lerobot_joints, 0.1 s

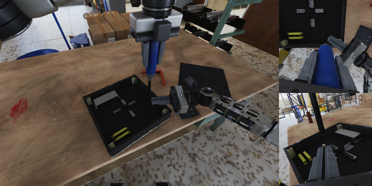R joints 33 45 -56 88 -36 55 -100, 420 -68 880, 0 99 -10, 100 0 0, 2. L joints 104 5 -83 80 -77 100 -83, 422 -42 1071, 0 1 -100, 34 -94 -1, 31. Torso joints 396. Base. Head -1 48. Camera 119 -2 1267, 67 -1 -75, -1 -100 0
{"right_j1.pos": 33.3, "right_j2.pos": 45.2, "right_j3.pos": -55.7, "right_j4.pos": 88.3, "right_j5.pos": -35.5, "right_j6.pos": 54.7, "right_j7.pos": -99.9, "right_grip.pos": 2, "left_j1.pos": 104.2, "left_j2.pos": 4.8, "left_j3.pos": -83.2, "left_j4.pos": 79.5, "left_j5.pos": -77.4, "left_j6.pos": 100.4, "left_j7.pos": -83.4, "left_grip.pos": 29, "t1.pos": 396.1, "forward.pos": 0.0, "left.pos": 0.0, "turn_left.pos": 0.0, "pan.pos": -0.8, "tilt.pos": 48.2}

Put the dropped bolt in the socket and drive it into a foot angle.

{"right_j1.pos": 33.3, "right_j2.pos": 45.2, "right_j3.pos": -55.7, "right_j4.pos": 88.4, "right_j5.pos": -35.6, "right_j6.pos": 54.6, "right_j7.pos": -99.8, "right_grip.pos": 0, "left_j1.pos": 104.3, "left_j2.pos": 3.9, "left_j3.pos": -83.1, "left_j4.pos": 78.7, "left_j5.pos": -77.5, "left_j6.pos": 100.3, "left_j7.pos": -83.2, "left_grip.pos": 0, "t1.pos": 396.1, "forward.pos": -0.1, "left.pos": 0.1, "turn_left.pos": 0.0, "pan.pos": -0.8, "tilt.pos": 48.2}
